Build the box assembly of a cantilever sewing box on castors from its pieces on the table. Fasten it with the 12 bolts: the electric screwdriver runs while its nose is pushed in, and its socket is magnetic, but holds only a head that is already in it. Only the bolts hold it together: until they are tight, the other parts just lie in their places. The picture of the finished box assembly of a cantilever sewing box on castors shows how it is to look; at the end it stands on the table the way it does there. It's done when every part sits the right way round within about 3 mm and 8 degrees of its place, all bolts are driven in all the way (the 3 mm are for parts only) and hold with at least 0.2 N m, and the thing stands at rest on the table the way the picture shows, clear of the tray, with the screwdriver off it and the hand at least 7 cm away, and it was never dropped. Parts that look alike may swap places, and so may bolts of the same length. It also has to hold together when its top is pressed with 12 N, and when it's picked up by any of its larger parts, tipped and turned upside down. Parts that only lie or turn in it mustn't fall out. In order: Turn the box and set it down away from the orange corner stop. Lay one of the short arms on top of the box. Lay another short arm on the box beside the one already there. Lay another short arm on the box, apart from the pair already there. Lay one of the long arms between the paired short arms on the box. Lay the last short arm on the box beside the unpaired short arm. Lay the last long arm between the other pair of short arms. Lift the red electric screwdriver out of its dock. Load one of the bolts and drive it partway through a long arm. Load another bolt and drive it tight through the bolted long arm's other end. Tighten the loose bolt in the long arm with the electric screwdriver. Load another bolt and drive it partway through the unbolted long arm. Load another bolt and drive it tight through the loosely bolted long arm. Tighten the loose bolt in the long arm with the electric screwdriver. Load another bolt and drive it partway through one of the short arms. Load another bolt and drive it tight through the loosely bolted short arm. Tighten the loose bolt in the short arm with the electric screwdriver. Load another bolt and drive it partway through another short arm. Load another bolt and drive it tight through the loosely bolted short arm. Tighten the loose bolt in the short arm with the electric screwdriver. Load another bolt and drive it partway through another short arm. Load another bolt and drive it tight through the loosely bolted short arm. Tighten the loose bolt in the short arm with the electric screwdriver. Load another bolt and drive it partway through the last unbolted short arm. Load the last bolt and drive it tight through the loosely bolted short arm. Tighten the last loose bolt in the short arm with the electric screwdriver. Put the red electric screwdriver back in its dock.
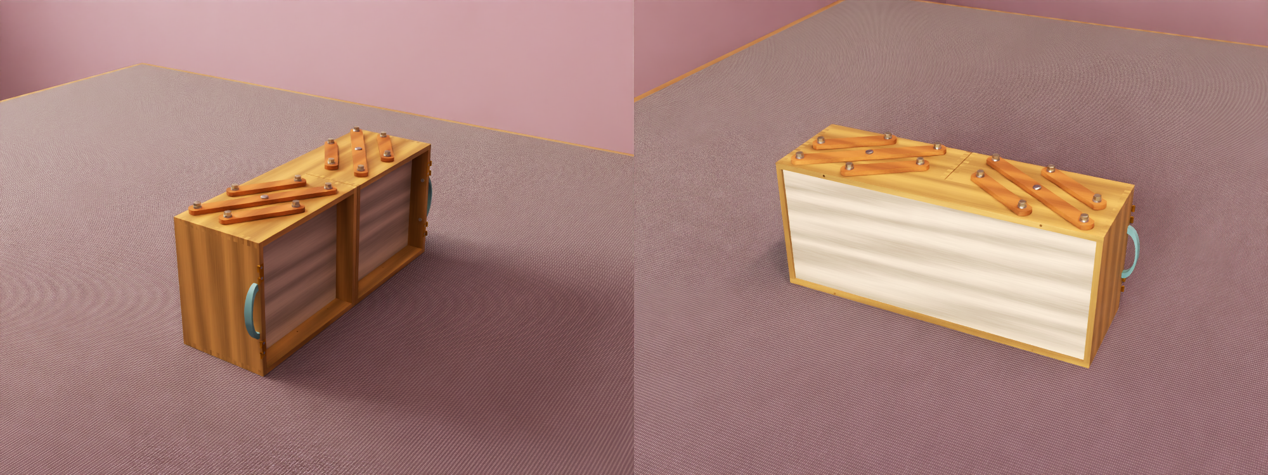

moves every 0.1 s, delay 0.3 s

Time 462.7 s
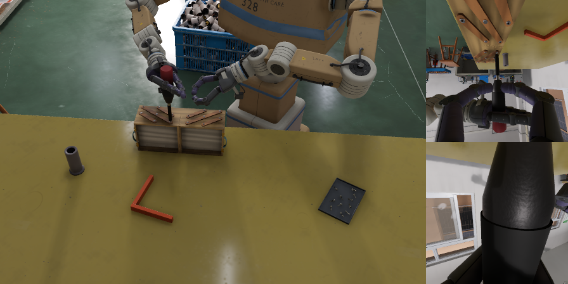C544 R472681481532500405595501532000t500523643i500530658e438675603 L486699502414550491511500401011t500514630i500486631e598665484

Rt502538460i498439478
R502503501t502538459i498439478
Rt502538460i498439478
Rt502538459i498439478
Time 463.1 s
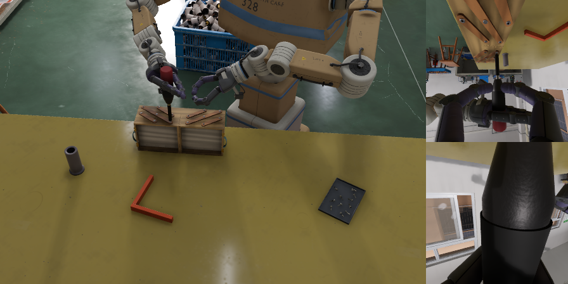C544 R472681481532500405595500532000t500523643i500530658e439675603 L486699502414550491511500401011t500514630i500486631e598665484

R501502501t502538460i498439478
Rt502538459i498439478
Rt502538461i498439478
Rt502538459i498439478
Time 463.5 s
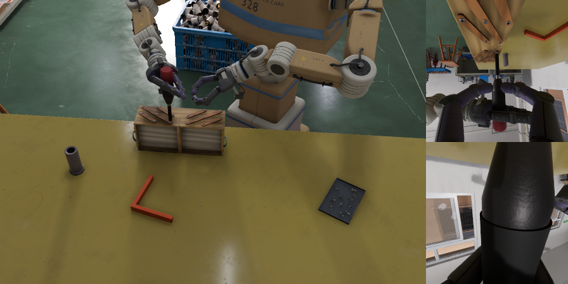C544 R473682481532500405595500532000t500523643i500530658e439675603 L486699502414550491511500401011t500514630i500486631e598665484

Rt502538461i498439478
R502502502499500500500t502538459i498439478
Rt502538460i498439478
R501501501t502538459i498439478
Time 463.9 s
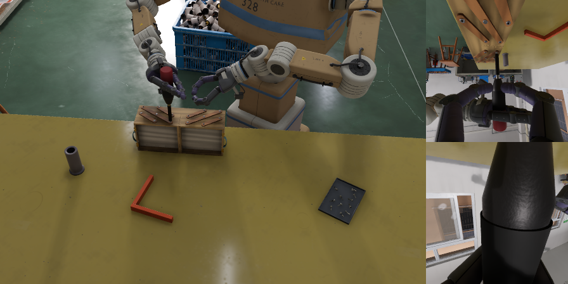C544 R472682481532500405595500532000t500523643i500530658e439675603 L486699502414550491511500401011t500514630i500486631e598665484

Rt502538460i498439478
R501500501500500500500t502538459i498439478
R502498501t502538460i498439478
R502498501500500500500t502538459i498439478
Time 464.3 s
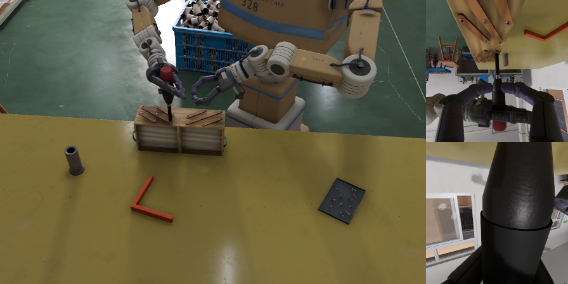C544 R472682481532500405595500532000t500523643i500530658e439675603 L486699502414550491511500401011t500514630i500486631e598665484

Rt502538461i498439478
Rt502538459i498439478
Rt502538461i498439478
Rt502538459i498439478
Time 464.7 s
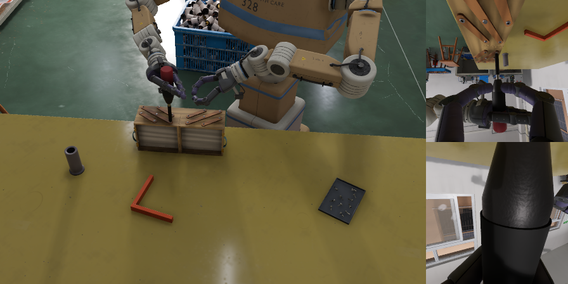C544 R473681481532501405595500532000t500523643i500530658e438675603 L486699502414550491511500401011t500514630i500486631e598665484

Rt502538460i498439478
Rt502538459i498439478
Rt502538460i498439478
Rt502538459i498439478
Rt502538461i498439478
Rt502538459i498439478
Rt502538461i498439478
Rt502538459i498439478
Rt502538460i498439478
Rt502538459i498439478
Rt502538460i498439478
Rt502538459i498439478
Rt502538460i498439478
Rt502538459i498439478
Rt502538461i498439478
Rt502538459i498439478
Rt502538461i498439478
Rt502538459i498439478
Rt502538460i498439478
Rt502538459i498439478
Rt502538460i498439478
Rt502538459i498439478
Rt502538461i498439478
Rt502538459i498439478
Rt502538461i498439478
Rt502538459i498439478
Rt502538460i498439478
Rt502538459i498439478
Rt502538460i498439478
Rt502538459i498439478
Rt502538461i498439478
Rt502538459i498439478
Rt502538461i498439478
Rt502538459i498439478
Rt502538461i498439478
Rt502538459i498439478
Rt502538460i498439478
Rt502538459i498439478
Rt502538460i498439478
Rt502538459i498439478
Rt502538461i498439478
Rt502538459i498439478
Rt502538461i498439478
Rt502538459i498439478
Rt502538460i498439478
Rt502538459i498439478
Rt502538460i498439478
Rt502538459i498439478
Rt502538461i498439478
Rt502538459i498439478
Rt502538461i498439478
Rt502538459i498439478
Rt502538461i498439478
Rt502538459i498439478
Rt502538460i498439478
Rt502538459i498439478
Rt502538461i498439478
Rt502538459i498439478
Rt502538461i498439478
Rt502538459i498439478
Rt502538460i498439478
Rt502538459i498439478
Rt502538460i498439478
Rt502538459i498439478
Rt502538461i498439478
Rt502538459i498439478
Rt502538461i498439478 L502499500
R501498501t502538459i498439478 L508502497498502498500
Rt502538461i498439478 L515505492495504496500
R501498500501500501500t502538459i498439478 L525508486492507492500
R503500497503500502500t502538460i498439478 L534512481489510489500t500499500i500501500
R505502492507500503500t502538459i498439478 L540515476487512487500
R508505486511500505500t502538461i498439478 L542516474487513487500t500498499i500502499
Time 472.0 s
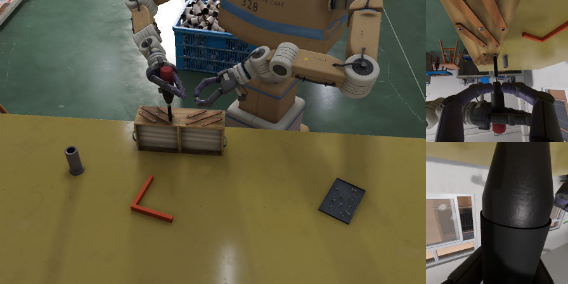C544 R473681481532501405595500532000t500523643i500530658e438675603 L489700500415552491508496400011t500514630i500486631e600664483

R509508482514500506500t502538459i498439478 L542516473487514487500t500499500i500501500e525482495
R510510481516500507500t502538461i498439478 L542516474488514487500t500499499i500502499
R510512482517500508500t502538459i498439478 L542515474488515487500t500500501i500501500
R509513484516500508500t502538460i498439478 L541515475489515487500t500500501
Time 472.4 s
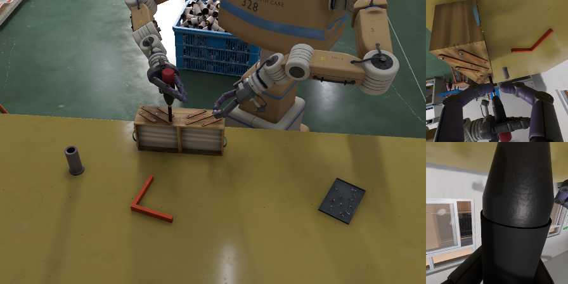C544 R474683478532511406595501533000t500523643i500530658e439671599 L504707491424565494490479403009t500513630i500487631e611658480

R508511488513500506500t502538459i498439478 L540516474490516487500t500500501
R506506491510500505500t502538460i498439478 L540517474490516487500
R503498496506501503500t502538459i498439478 L539516476491517487500t500500499
R501491499t502538461i498439478 L540515476491518487500
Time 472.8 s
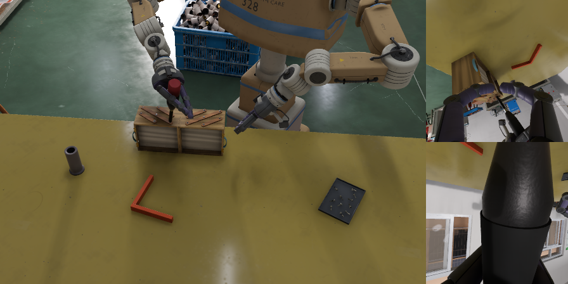C544 R478689470530534411594504534000t500523643i500530658e442663587 L522714480436577497465468412007t500513630i500488630e621652479

R501486501500500500500t502538459i498439478 L541514477492518488500
R503482499498500499500t502538461i498439478 L542515477493518488500
R507479495495501497500t502538459i498439478 L541516476494518488500
R511477492491501496500t502538461i498439478 L539516476494518488500e492492498
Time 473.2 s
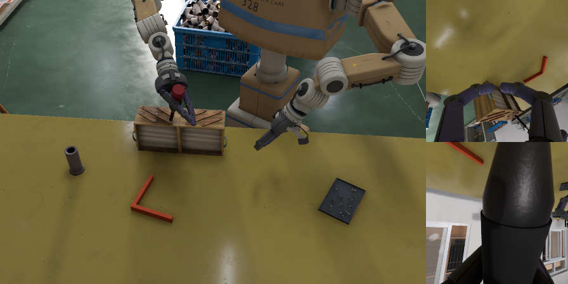C544 R480691467528544414594506533000t500523643i500530658e445658582 L539722469451587500439466428007t500513630i500488630e626648479

R514476489489502495500t502538459i498439478 L539516476495519489500
R516475488488502495500t502538461i498439478 L540516476496519489500
R517475487487502494500t502538459i498439478 L540516475496520488500
R516475487486502494500t502538461i498439478 L538515475497520488500
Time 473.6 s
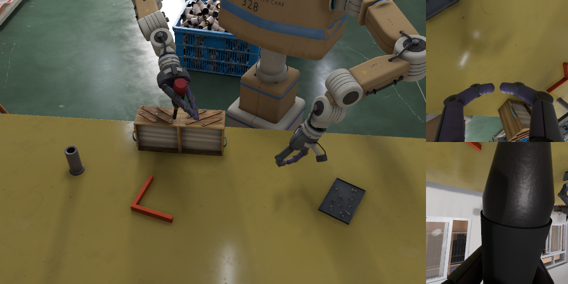C544 R483683464529536411595505532000t500523643i500530658e446658581 L557729459467594504418473450007t500513630i500488630e627646479

R515477488487502495500t502538459i498439478 L537516476498520489500
R514478489488501495500t502538461i498439478 L536517478498519489500
R511482492491501496500t502538459i498439478 L531518482499517491500
R508488496494501497500t502538460i498439478 L524517487499513493500
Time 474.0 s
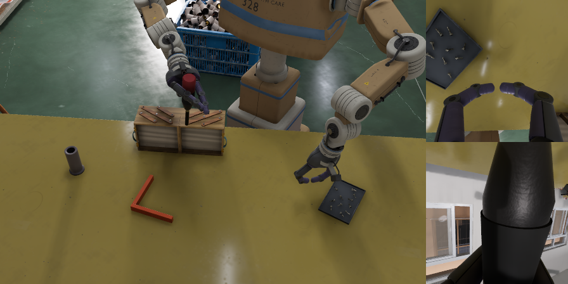C544 R490673458528516405596502529000t500523643i500530658e451663578 L575737448484598507404486477007t500513630i500488630e622645479

R504493499t502538459i498439478 L514513492499508495500
Rt502538461i498439478 L507509498
Rt502538459i498439478 L502504501499501499500
Rt502538461i498439478
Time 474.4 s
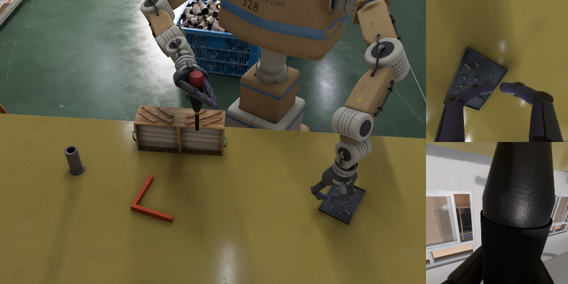C544 R494666453528502404596500528000t500523643i500530658e456667575 L588745440498600509400498501007t500513630i500488630e611649479

Rt502538459i498439478
Rt502538460i498439478
Rt502538459i498439478
Rt502538461i498439478
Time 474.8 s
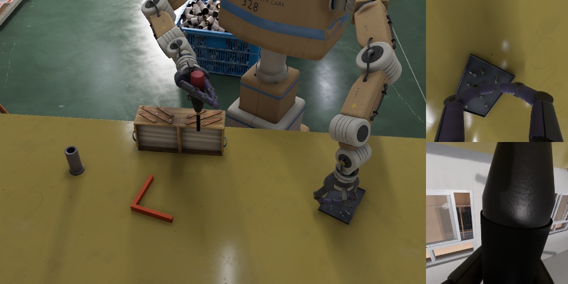C544 R495666453527501404596500527000t500523643i500530658e457667575 L590748439500600509400500504007t500513630i500488630e608651479

Rt502538459i498439478
Rt502538461i498439478
Rt502538459i498439478
Rt502538461i498439478
Rt502538459i498439478
Rt502538460i498439478
Rt502538459i498439478
Rt502538461i498439478
Rt502538459i498439478
Rt502538461i498439478
Rt502538459i498439478
Rt502538460i498439478
Rt502538459i498439478
Rt502538461i498439478
Rt502538459i498439478
Rt502538461i498439478
Rt502538459i498439478
Rt502538461i498439478
Rt502538459i498439478
Rt502538460i498439478
Rt502538459i498439478
Rt502538461i498439478
Rt502538459i498439478
Rt502538461i498439478
Rt502538459i498439478
Rt502538461i498439478
Rt502538459i498439478
Rt502538460i498439478
Rt502538459i498439478
Rt502538461i498439478
Rt502538459i498439478
Rt502538461i498439478
Rt502538459i498439478
Rt502538461i498439478
Rt502538459i498439478
Rt502538461i498439478
Rt502538459i498439478
Rt502538460i498439478
Rt502538459i498439478
Rt502538461i498439478
Rt502538459i498439478
Rt502538461i498439478
Rt502538459i498439478
Rt502538461i498439478
Rt502538459i498439478
Rt502538461i498439478
Rt502538459i498439478
Rt502538461i498439478
Rt502538459i498439478
Rt502538460i498439478
Rt502538459i498439478
Rt502538461i498439478
Rt502538459i498439478
Rt502538461i498439478
Rt502538459i498439478
Rt502538461i498439478
Rt502538459i498439478
Rt502538461i498439478
Rt502538459i498439478
Rt502538461i498439478
Rt502538459i498439478
Rt502538460i498439478
Rt502538459i498439478
Rt502538461i498439478
Rt502538459i498439478
Rt502538461i498439478
Rt502538459i498439478
Rt502538461i498439478
Rt502538459i498439478
Rt502538461i498439478
Rt502538459i498439478
Rt502538461i498439478
Rt502538459i498439478
Rt502538461i498439478
Rt502538459i498439478
Rt502538460i498439478
Rt502538459i498439478
Rt502538461i498439478
Rt502538459i498439478
Rt502538461i498439478
Rt502538459i498439478
Rt502538461i498439478
Rt502538459i498439478
Rt502538461i498439478
Rt502538459i498439478
Rt502538461i498439478
Rt502538459i498439478
Rt502538461i498439478
Rt502538459i498439478
Rt502538461i498439478
Rt502538459i498439478
Rt502538461i498439478
Rt502538459i498439478
Rt502538461i498439478
Rt502538459i498439478
Rt502538461i498439478
Rt502538459i498439478
Rt502538460i498439478
Rt502538459i498439478
Rt502538461i498439478
Rt502538459i498439478
Rt502538461i498439478
Rt502538459i498439478
Rt502538461i498439478
Rt502538459i498439478
Rt502538461i498439478
Rt502538459i498439478
Rt502538461i498439478
Rt502538459i498439478
Rt502538461i498439478
Rt502538459i498439478
Rt502538461i498439478
Rt502538459i498439478
Rt502538461i498439478
Rt502538459i498439478
Rt502538461i498439478
Rt502538459i498439478
Rt502538461i498439478
Rt502538459i498439478
Rt502538461i498439478
Rt502538459i498439478 L501500503
Rt502538461i498439478 L501503503500501500500
Rt502538459i498439478 L501506503500502500500
Rt502538461i498439478 L501507503500503500500
Rt502538459i498439478 L500507503
Rt502538461i498439478 L500506503499501500500
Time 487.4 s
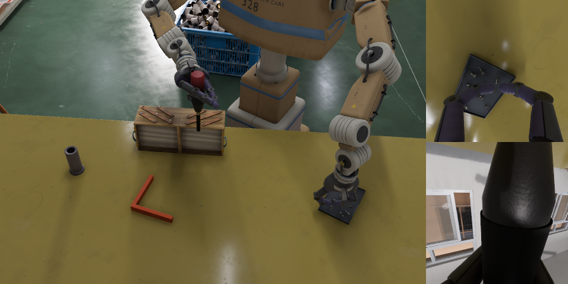C544 R495666453527501404596500527000t500523643i500530658e457667575 L590749439500600509400500504007t500513630i500488630e608652479

Rt502538459i498439478 L501505503499501500500
Rt502538461i498439478 L501504503
Rt502538459i498439478 L500502503
Rt502538461i498439478 Lt500499500i500501500
